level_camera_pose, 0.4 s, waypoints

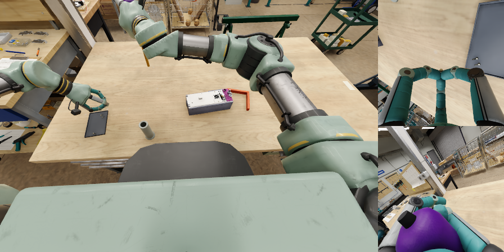R -218 180 552, -55 0 84, 38 89 25, 11, tips 0 3 135, -14 -8 57, 19 -12 85. L -402 487 390, 41 89 19, -66 44 -61, 0, tips 0 8 131, 8 -4 131, -7 -4 131. Base. Camera 573, 0 87 49, 100 0 0
R445545388445500584538589525011t500500500i500500500m500500500 L399622347541589519434544439000t500500500i500500500m500500500 B500500500

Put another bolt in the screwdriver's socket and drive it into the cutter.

R445545388445501584539589524000t500502499i527520464m459514436 L416614350566569531488550414000t500498498i497502498m503502498
